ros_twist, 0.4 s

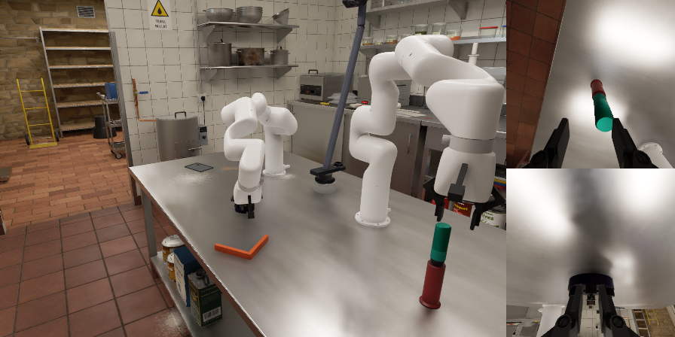R 440 30 49, -23 -56 -79, 93 -38 -1, 22. L 303 737 254, 0 0 -100, 34 -94 0, 56. Camera 1022 1076 584, -48 -82 -31, -86 51 -2

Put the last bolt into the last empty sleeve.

right_twist: {linear: {x: -0.005, y: -0.036, z: 0.083}, angular: {x: -0.04, y: -0.09, z: -0.12}}
right_gripper: {position: 0.022}
left_twist: {linear: {x: 0.000, y: 0.000, z: 0.000}, angular: {x: 0.00, y: 0.00, z: 0.00}}
left_gripper: {position: 0.056}
